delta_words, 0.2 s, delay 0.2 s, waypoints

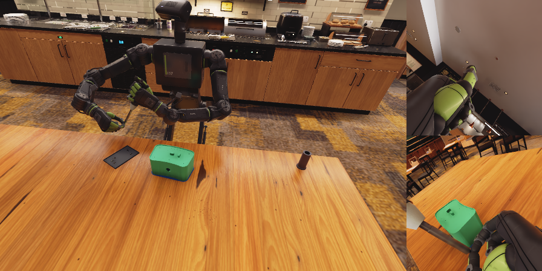R -345 574 842, 80 51 32, 33 7 -94, 0, tips 18 39 106, 19 52 108, 7 45 63, -10 43 56, -22 41 51. L -291 393 917, -64 -32 70, 47 55 69, 0, tips 54 -100 78, 21 -43 78, 5 -39 75, -11 -38 75, -30 -49 79. Base. Camera 748, 3 59 80, 100 -5 0

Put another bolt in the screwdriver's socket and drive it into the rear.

R left 1 up 3 away 1 tipright 4t502510495i502491494m500500501r500500500l501500501 L left 1 tipaway 0t501499500i500499497m500498496r500499497l501501499 B500500500
